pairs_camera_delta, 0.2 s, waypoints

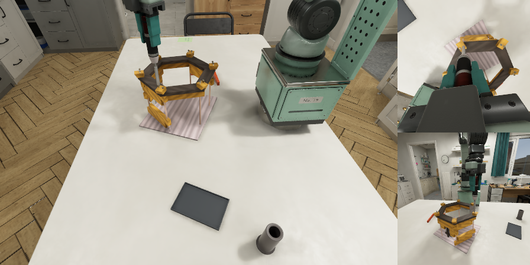R -131 -255 561, 1 70 71, -75 -47 47, 30. Camera 584, -1 -70 -72

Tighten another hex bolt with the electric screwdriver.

position x=+0 y=+1 z=+1 grip=-30
